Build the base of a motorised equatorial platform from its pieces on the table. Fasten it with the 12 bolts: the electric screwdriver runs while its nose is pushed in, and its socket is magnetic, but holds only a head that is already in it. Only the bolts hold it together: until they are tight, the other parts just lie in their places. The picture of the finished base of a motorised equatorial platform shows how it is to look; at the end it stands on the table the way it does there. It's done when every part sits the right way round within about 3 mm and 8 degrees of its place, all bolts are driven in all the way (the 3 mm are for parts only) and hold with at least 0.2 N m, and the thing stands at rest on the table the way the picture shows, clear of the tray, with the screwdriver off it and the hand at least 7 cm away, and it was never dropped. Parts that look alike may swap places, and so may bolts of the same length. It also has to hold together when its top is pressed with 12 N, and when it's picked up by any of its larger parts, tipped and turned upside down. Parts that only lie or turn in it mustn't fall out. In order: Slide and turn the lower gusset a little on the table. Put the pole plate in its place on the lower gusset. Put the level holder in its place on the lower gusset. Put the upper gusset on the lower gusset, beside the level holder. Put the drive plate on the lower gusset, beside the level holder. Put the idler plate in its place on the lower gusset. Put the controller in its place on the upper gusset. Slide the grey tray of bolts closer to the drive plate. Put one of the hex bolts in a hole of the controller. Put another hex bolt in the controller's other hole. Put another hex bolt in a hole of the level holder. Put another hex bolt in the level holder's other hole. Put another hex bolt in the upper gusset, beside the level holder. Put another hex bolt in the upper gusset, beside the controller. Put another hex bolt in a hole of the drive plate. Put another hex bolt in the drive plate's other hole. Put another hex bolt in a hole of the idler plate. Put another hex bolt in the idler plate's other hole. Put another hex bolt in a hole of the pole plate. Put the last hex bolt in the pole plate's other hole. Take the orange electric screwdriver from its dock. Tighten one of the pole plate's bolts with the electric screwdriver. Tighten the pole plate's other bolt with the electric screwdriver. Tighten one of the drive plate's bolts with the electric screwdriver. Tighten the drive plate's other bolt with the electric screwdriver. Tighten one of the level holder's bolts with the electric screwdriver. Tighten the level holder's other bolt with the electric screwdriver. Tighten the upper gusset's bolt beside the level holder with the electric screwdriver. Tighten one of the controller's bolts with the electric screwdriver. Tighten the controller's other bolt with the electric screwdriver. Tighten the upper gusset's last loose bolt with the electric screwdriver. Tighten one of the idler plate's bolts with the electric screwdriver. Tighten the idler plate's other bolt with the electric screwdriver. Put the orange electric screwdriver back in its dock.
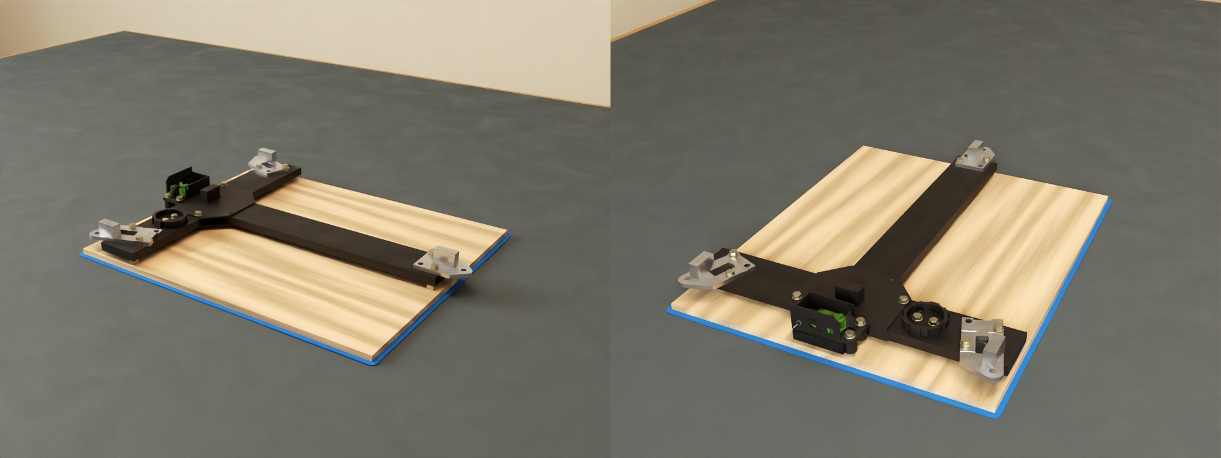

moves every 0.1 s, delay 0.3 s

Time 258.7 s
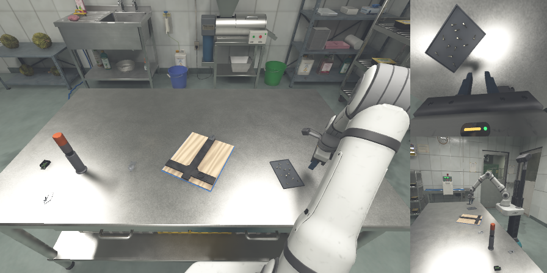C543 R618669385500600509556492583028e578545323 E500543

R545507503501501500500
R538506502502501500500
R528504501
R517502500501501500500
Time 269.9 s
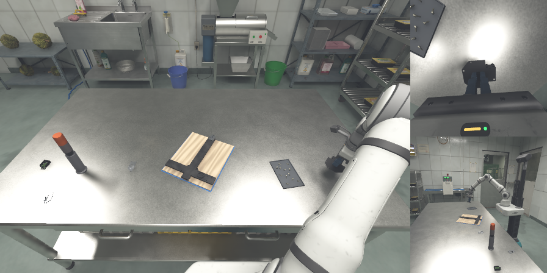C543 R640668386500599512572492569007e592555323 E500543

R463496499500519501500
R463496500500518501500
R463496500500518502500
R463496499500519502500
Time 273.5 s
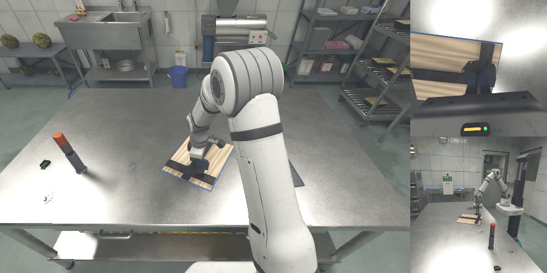C543 R494666382500600500472500404007e517539324 E500543

R494517500
R498513500500501500500
R499507500
R500503500
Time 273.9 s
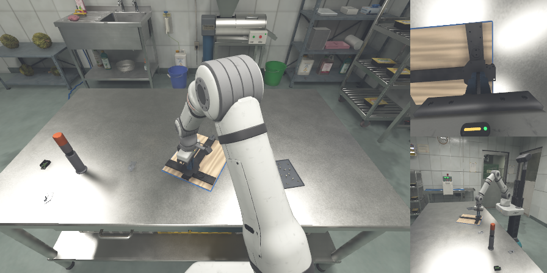C543 R484672383499600500457500410007e510543326 E500543

hold
hold
hold
hold
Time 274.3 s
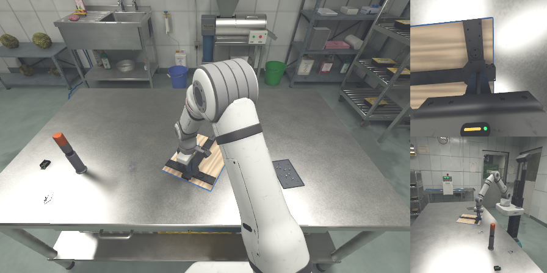C543 R484675383499600500456500410007e509545328 E500543

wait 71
R500500500
R500501500
R500502500
R500503500
R500503500
R499502501
hold
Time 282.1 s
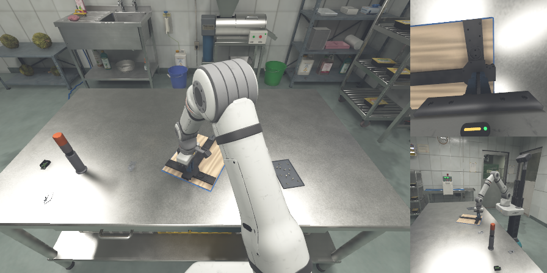C543 R484676383499600500456500410007e509546328 E500543

R499500501
R499501501
hold
R500502500
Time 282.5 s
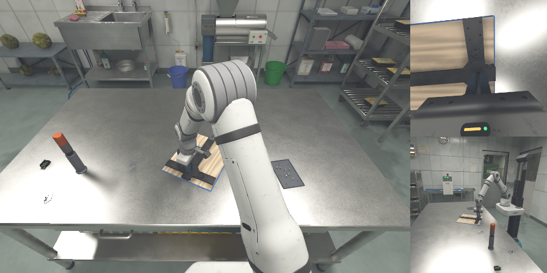C543 R484677383499600500456500410007e509546329 E500543

R500502500
R500502500
hold
R500501500
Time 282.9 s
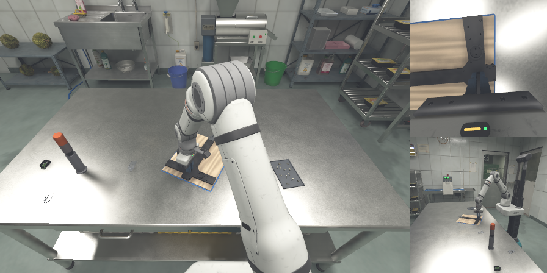C543 R483677383499600500456500410007e508547330 E500543

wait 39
R500500500
hold
R500499500500500500515
R500499500500500500505
hold
hold
hold
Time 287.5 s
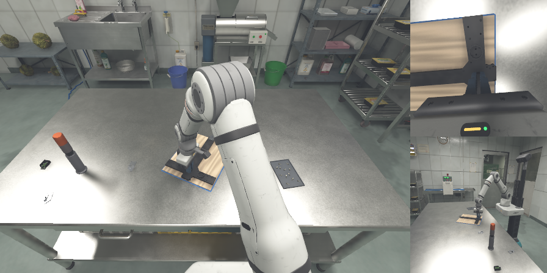C543 R483678383500600500456500410007e508547330 E500543

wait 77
E506500
E521501
E543503
E568504
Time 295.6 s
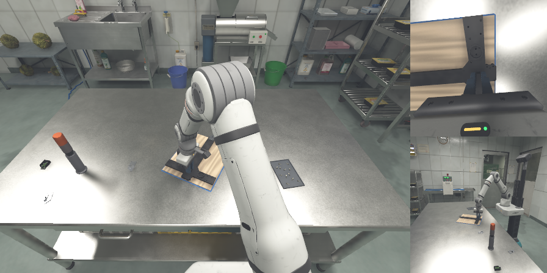C543 R484677383500600500456500410012e508547330 E500543

E592505
E614507
E634508
E651509
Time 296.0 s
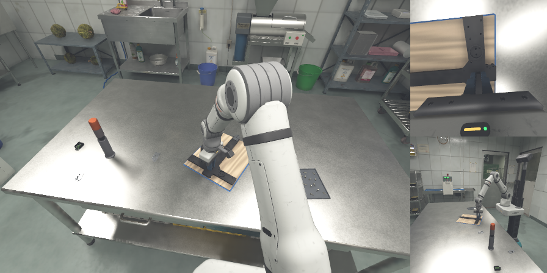C544 R514677384500600500439500421012e528547326 E512544

E664510
E673510
E679510
E680510
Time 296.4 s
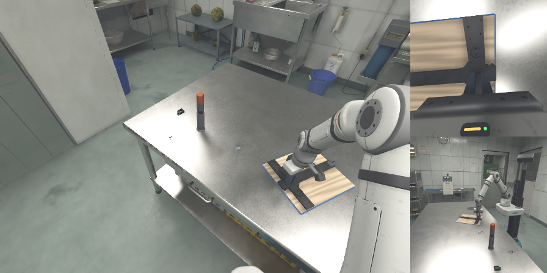C546 R598676351500600500405500468012e577546296 E546546

E677510
E669510
E657509
E642509
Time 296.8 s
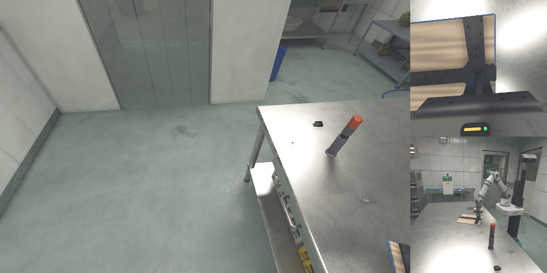C549 R655676249500600500410500544012e601545224 E590548

E624508
E602506
E578504
E552503
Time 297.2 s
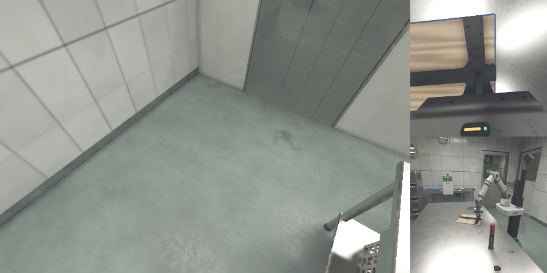C551 R632675149500600500458500591012e574544163 E629551

hold
hold
hold
hold
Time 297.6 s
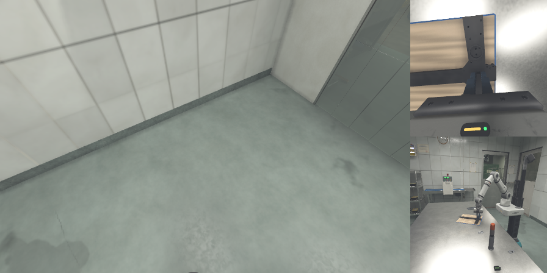C552 R596674110501600500491500600012e547544143 E649552

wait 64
E496500
E483499
E462498
E438496
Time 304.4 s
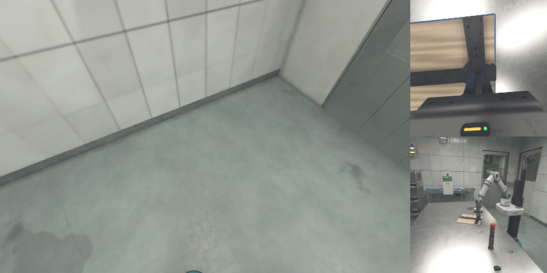C552 R594674109501600500492500600012e546544142 E650552

E413495
E390493
E370492
E352491
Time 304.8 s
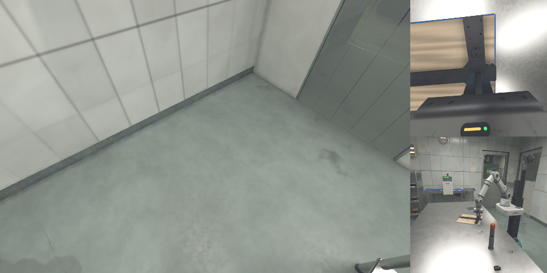C551 R615675127500600500474500597012e561544151 E640551

E338491
E328490
E322490
E320489
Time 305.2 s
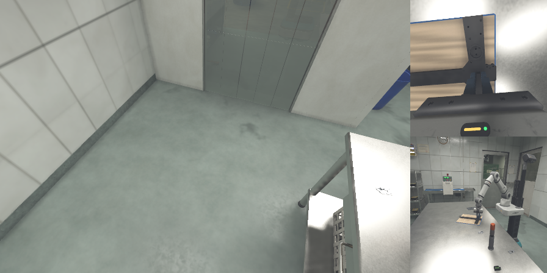C549 R653675205500600500426500567012e595545196 E607549

E323489
E330490
E340491
E354492
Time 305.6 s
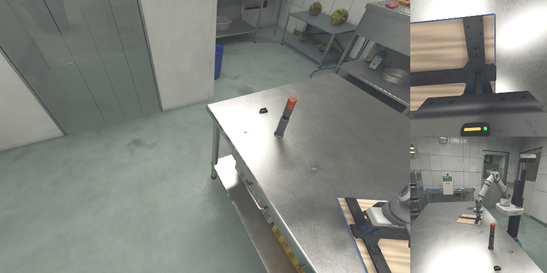C547 R628676319500600501400500496012e593546271 E562547

E372492
E393494
E417495
E442497
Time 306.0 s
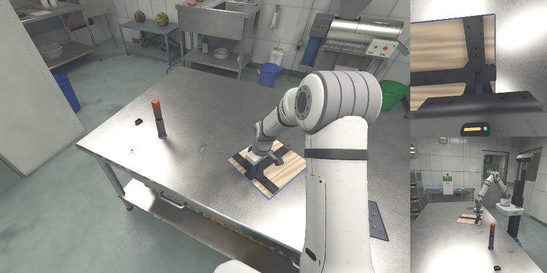C544 R533677381500600500430500428012e539547323 E519544

hold
hold
hold
hold
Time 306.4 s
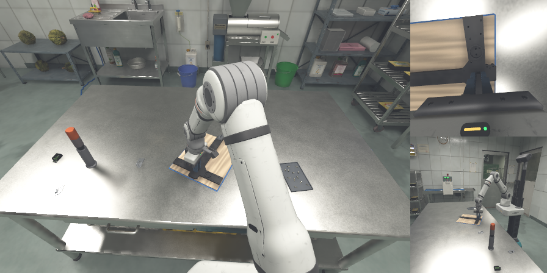C543 R488677384500600500453500411012e511547329 E502543

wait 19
R500496500
R501490500
R503482499500499500500
R506477498500496500500
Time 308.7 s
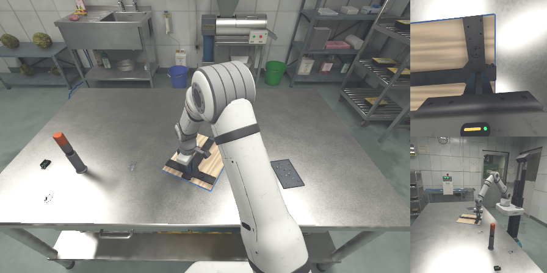C543 R484677383500600500456500410012e508547330 E500543

R513474497500491500500
R520474496500487500500
R525474495500484500500
R527474495500482500500
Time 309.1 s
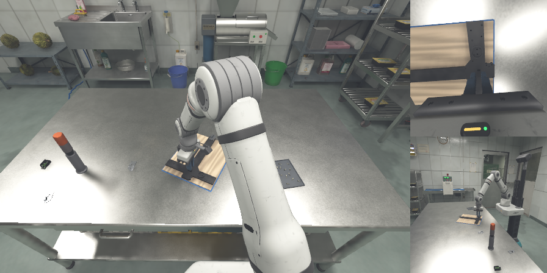C543 R485670383499600500459500409012e511543326 E500543

R529475495499481500500
R529476495499481500500
R528477495500481500500
R528477494500481499500
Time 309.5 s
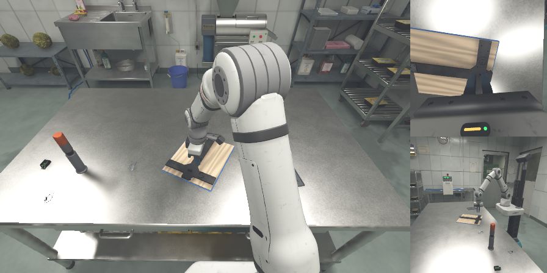C543 R495659381499600501481500402012e518535319 E500543

R529477494500481499500
R529478495500481500500
R529479495500481500500
R528480494499481499500
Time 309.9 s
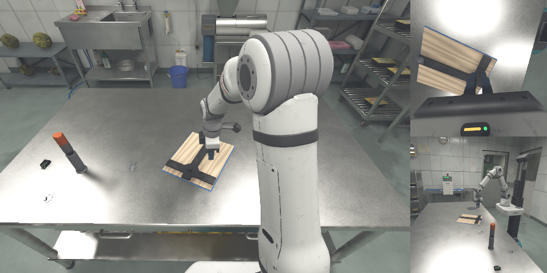C543 R508649379499600500510500401012e526529311 E500543

R528480494499481499500
R529481494500481500500
R529482494500481500500
R528483495500481500500
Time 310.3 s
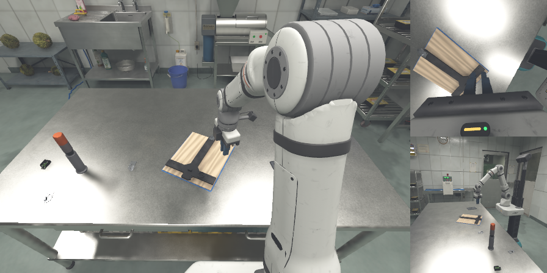C543 R522638376499600499542500409012e534524302 E500543

R528484495500481499500
R529485494500481499500
R529485493499481500500
R529485494499481500500
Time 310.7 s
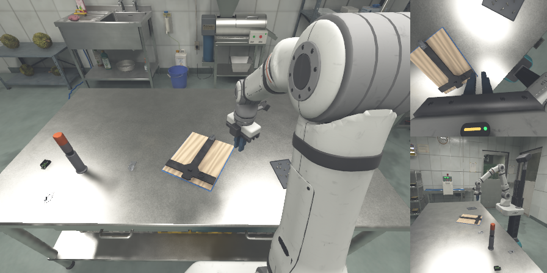C543 R535630374499600499566501425012e538521295 E500543

R528486494500481499500
R528487494500481499500
R528488493500481500500
R528488494500481500500
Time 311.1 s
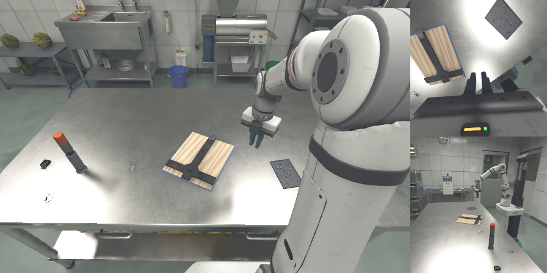C543 R546625372499600499583500444012e541520291 E500543

R527488494500482499500
R525489495500483499500
R519492496500487500500
R513495497500492500500
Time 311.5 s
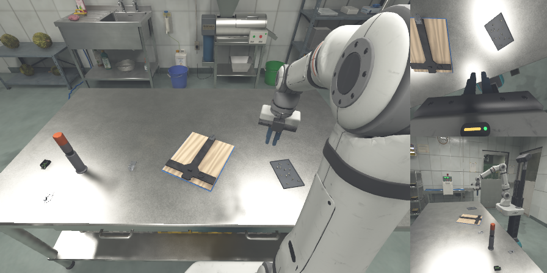C543 R558619369499600499596501470012e543519287 E500543

hold
R502499500500499499500
hold
hold
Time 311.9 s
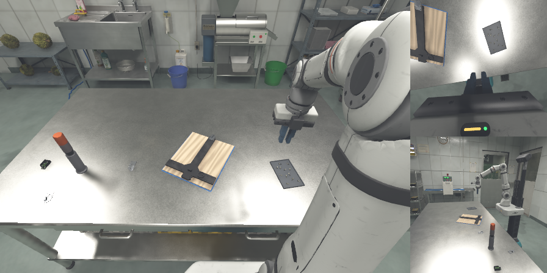C543 R567616367499600499599501490012e545519285 E500543

hold
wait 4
B498500498
R502500499 B493500493
R507499498500502500500 B487500484
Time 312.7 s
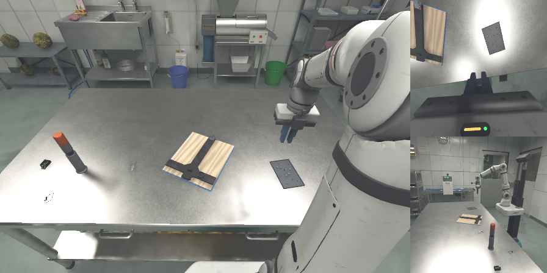C543 R568615367500600499600500491012e545519285 E500543

R512499496500503500500 B480500473
R517500494500504500500 B474501463
R519500494500504500500 B467501454
R519500494500504500500 B462501445
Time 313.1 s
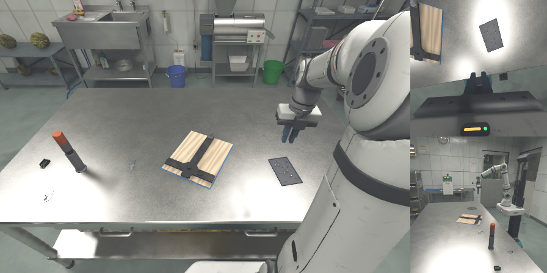C543 R571615367500600499599500488012e545519285 E500543

R518499493500504500500 B457501437
R518500494500504500500 B452502427
R518500493500504500500 B448503418
R516499493500504500500 B446503412
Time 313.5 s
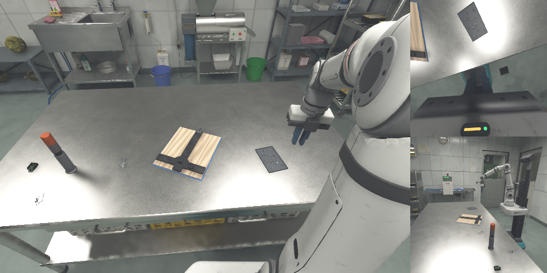C543 R578615365500600499599500483012e546519288 E500543

R515500495500504500500 B444504406
R511500495500503500500 B442506402
R507499495500502499500 B442506400
R506501498 B443506399
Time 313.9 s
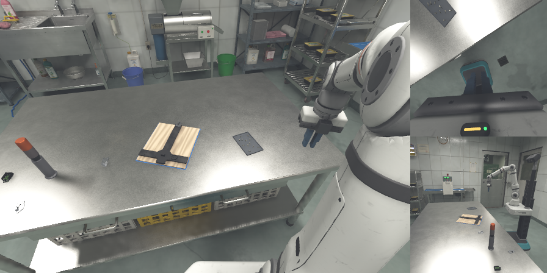C543 R585615362499600499597501477012e548519288 E500543

R503501500500501500500 B442509402
R494498499 B444509407
R491499502500499500500 B448507413
R492502507500498500500 B449510420
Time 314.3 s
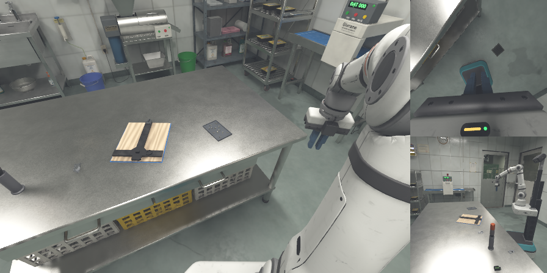C543 R588616361499600498597500474012e548519288 E500543

R483500505500497500500 B451511431
R477498505500495500500 B458507448
R480502511500494500500 B465506458
R477501509500494500500 B470508471
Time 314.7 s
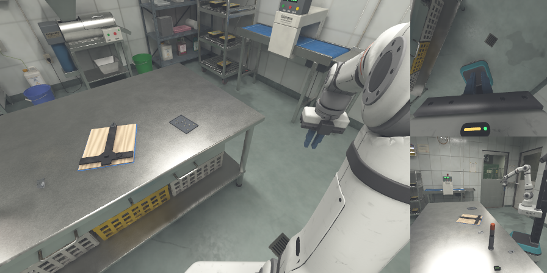C543 R584615363500600499597500476012e549519286 E500543

R472498504500495500500 B478507479
R480502508500496500500 B485506488
R483502508500496500500 B490508496
R481498503500496500500
